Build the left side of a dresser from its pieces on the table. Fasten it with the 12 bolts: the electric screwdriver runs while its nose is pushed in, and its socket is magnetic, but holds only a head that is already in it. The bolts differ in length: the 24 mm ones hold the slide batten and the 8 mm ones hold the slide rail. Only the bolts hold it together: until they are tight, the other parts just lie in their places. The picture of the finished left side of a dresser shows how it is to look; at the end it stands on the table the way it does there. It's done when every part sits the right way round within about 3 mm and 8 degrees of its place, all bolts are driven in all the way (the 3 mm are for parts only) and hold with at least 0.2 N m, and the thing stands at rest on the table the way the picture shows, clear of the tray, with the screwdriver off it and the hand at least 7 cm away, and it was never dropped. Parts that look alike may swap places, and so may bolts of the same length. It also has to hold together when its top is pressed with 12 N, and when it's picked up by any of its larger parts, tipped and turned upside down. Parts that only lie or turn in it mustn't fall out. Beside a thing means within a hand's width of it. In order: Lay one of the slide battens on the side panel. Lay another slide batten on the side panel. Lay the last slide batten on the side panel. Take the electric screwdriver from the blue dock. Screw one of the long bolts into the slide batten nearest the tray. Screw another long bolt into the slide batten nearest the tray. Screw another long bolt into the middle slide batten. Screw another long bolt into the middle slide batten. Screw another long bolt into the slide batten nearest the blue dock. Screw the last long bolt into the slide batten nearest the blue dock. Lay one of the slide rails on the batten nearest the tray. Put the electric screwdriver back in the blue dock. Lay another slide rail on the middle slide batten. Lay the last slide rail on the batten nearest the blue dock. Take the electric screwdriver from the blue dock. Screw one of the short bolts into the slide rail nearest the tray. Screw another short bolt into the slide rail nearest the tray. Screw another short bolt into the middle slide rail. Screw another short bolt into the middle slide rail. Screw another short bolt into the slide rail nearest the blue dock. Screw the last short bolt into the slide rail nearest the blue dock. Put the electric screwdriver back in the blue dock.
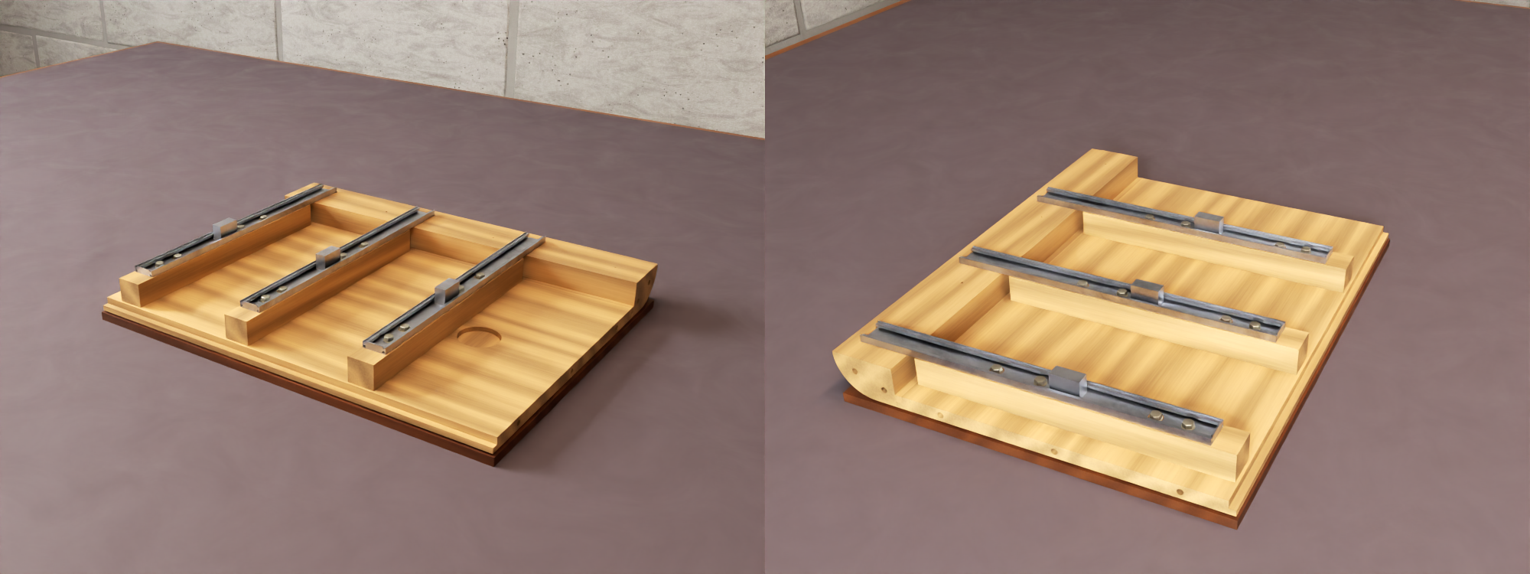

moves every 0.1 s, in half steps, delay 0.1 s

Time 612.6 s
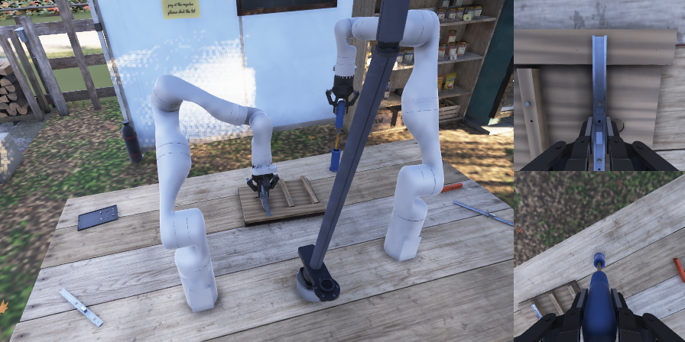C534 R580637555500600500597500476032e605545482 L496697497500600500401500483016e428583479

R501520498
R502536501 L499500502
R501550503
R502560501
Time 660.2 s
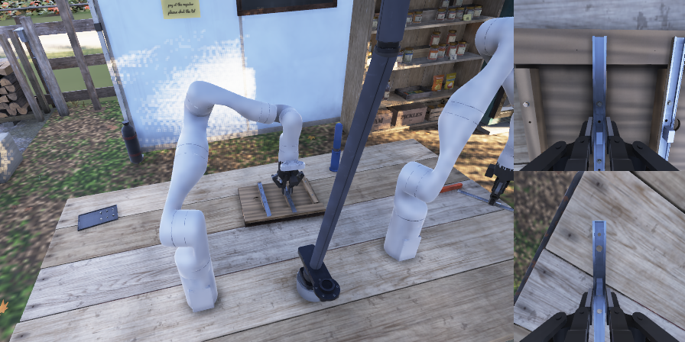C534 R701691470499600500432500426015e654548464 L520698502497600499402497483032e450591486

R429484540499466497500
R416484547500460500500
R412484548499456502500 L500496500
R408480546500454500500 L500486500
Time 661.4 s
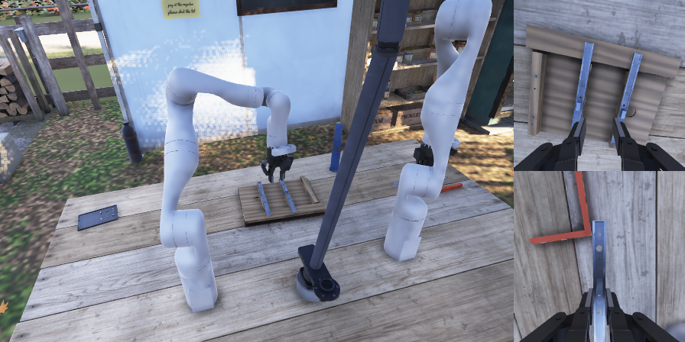C534 R644681496501600500521500402015e619536458 L504680501498600499411498455038e433575475

R396492530500454500500 L399494493498446499500
R395494526499454502500 L397496495497446501500
R397494522499454502500 L395496494499446502472e434472450
R398494518499454502500 L393496494499446502500
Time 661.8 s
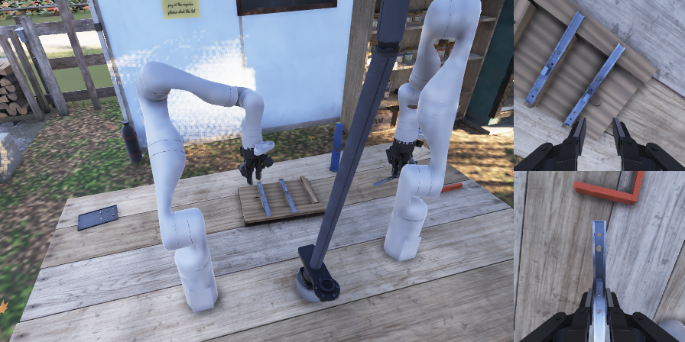C534 R622680502501600500554499416015e613536458 L482679499499600497436497423038e419567464

R397494516499454502500 L392498496500446500500
R398496512500454500500 L395500494498446499500
R398498512500454500500e483504515 L397502493497446501500
R395500507499454502500 L399500493499446502500
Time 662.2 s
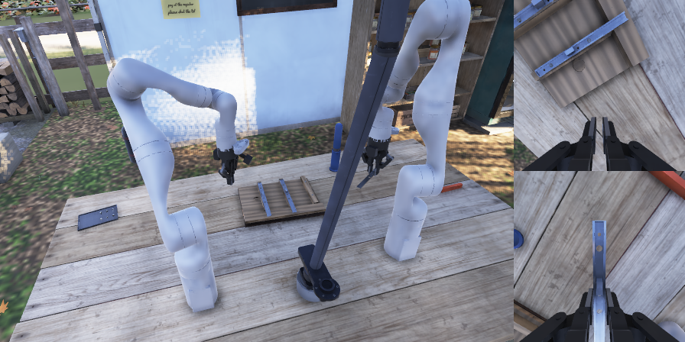C534 R599679505502600500579499439015e608536460 L459679498500600496473496404009e407562453

R393500506499454502500 L400500492499446502500
R394500502500454500500 L397500493497446501500e461490452
R392502502500456500500 L395502492497446501500
R393502500499456502500 L397504495499446502500
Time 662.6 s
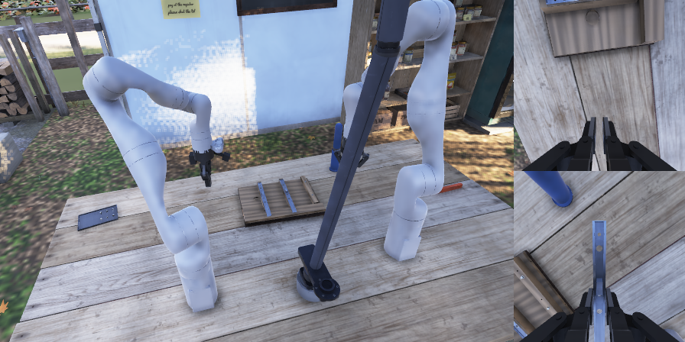C534 R577679506502600500595498470015e601538466 L437679496500600495514495401009e399559442

R394502498499454502500 L400504498499446502500
R396502497500456500500 L399506495499446502500
R403508497500460500500 L397508493499446502500
R425526497500470500500 L397510493497446501500e469508478
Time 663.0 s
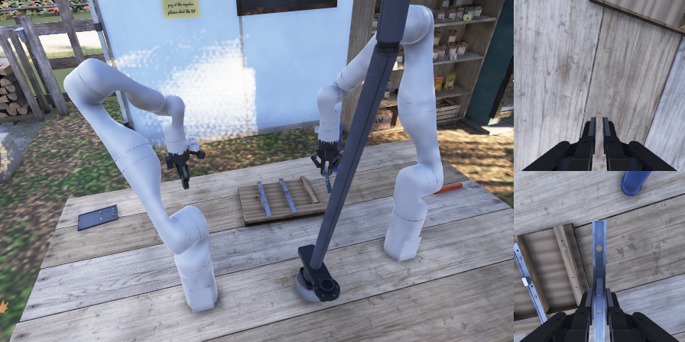C534 R554679506502600500600498503015e592542473 L415680495501600495552495415009e394558435

R453542498500480500500 L397510495497446503500
R475554499499490502500 L397510495497446503500
R489554501501496503500 L399508495499446504500
R499548497 L396512490499446504500
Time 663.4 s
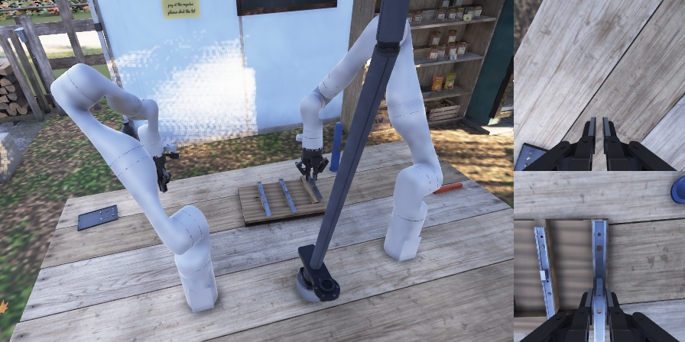C534 R544689505502600499599498516015e583548481 L393682494502600494582495443009e388561432

R500534500 L400512492499448502500e469522492
R502518501 L398512491497446503500
R502504501 L401514490497446503500
L402516492497448503500
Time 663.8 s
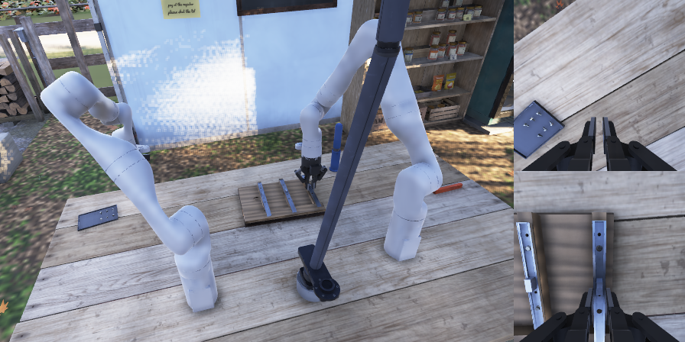C534 R544695505501600500599499516015e581550483 L371684492503600493598496480009e382566431

L399516493499446504500
L399516495499446504500
L401520494497450503500e465544510
L416526494497456503500
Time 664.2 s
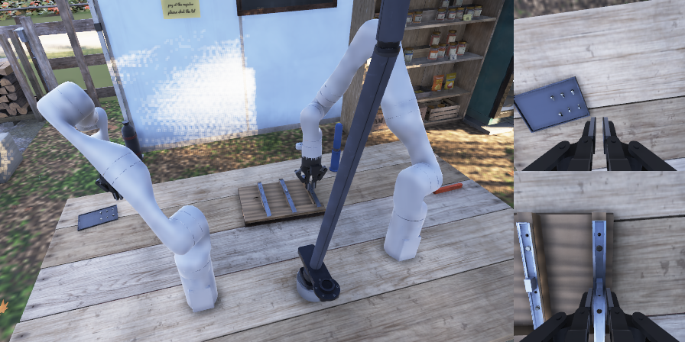C534 R544695505501600500599499516015e581550483 L349688490504600493598498521009e375574433

L434534496499466504500
L460542500499480502500
L482550498499490502500
L496544501
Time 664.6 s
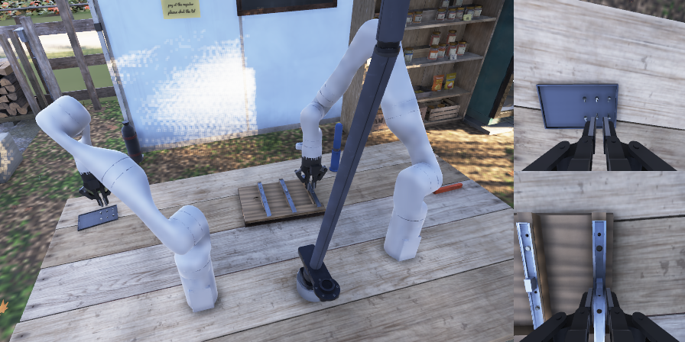C534 R544695505501600500599499516015e581550483 L337696489505600492591499542009e370582436

L502532501
L501516503
hold
hold
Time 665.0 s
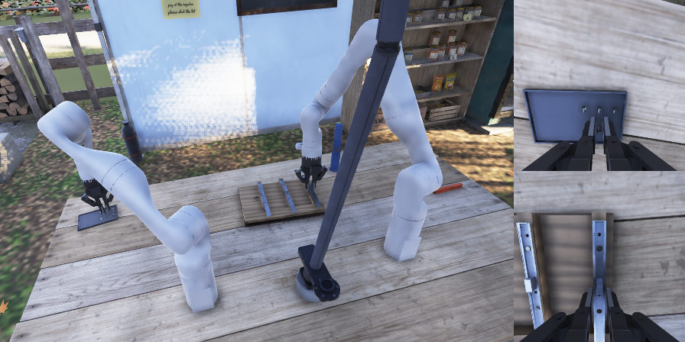C534 R544695505501600500599499516015e581550483 L336702489504600492591500542009e370584437

hold
hold
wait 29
R501504498
R499506497
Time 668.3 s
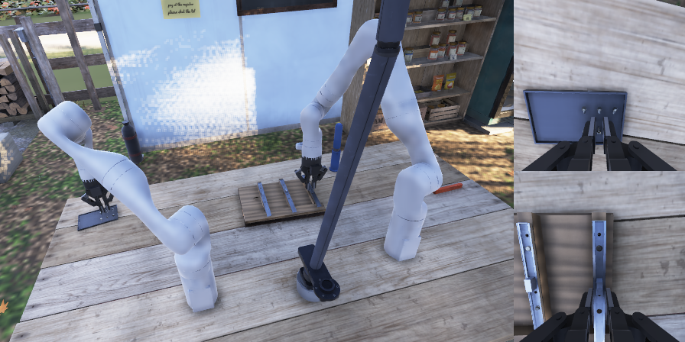C534 R544695505501600500599499516015e581550483 L336701490504600492591500542009e370584437

R499508497499500497500
R500506500
R502506501
R501504503
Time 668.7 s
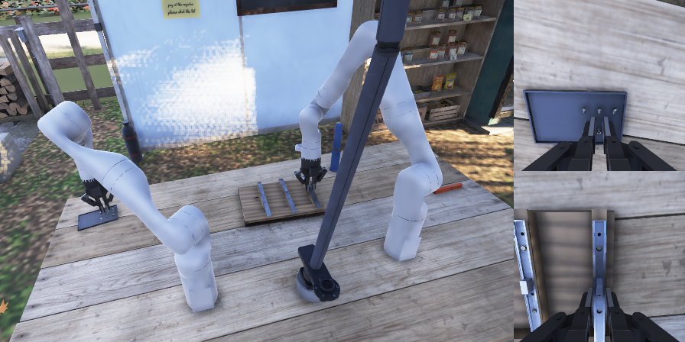C534 R544697505502600500599498516015e580551484 L336701490504600492591500542009e370584437

R500506500
R500504500
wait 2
R500502500
hold
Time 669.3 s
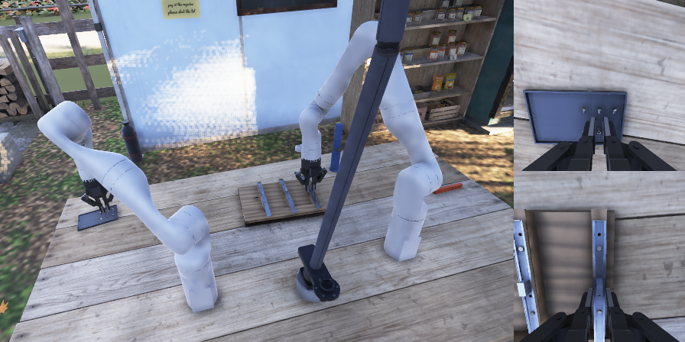C534 R544697505502600500599498516015e579551484 L336701490504600492591500542009e370584437

hold
hold
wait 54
R500502500500500500523
L500504500
